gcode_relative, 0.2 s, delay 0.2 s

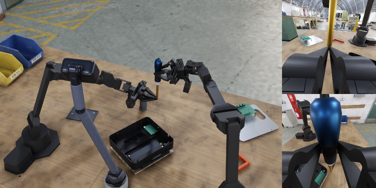R 405 -17 344, -9 95 -31, 100 9 1, 29. L 406 -6 186, 3 -99 -16, -100 -3 0, 2. Camera -810 -521 1282, 70 34 -63, 42 -91 -2

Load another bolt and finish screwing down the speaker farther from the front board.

T1 G91 G1 X0.3 Y-0.1 Z0.1 A-0.1 B0.4 C-0.2 S24.3
T2 G91 G1 X-0.7 Y-0.3 Z0.8 A0.0 B-0.3 C-0.1 S0.1
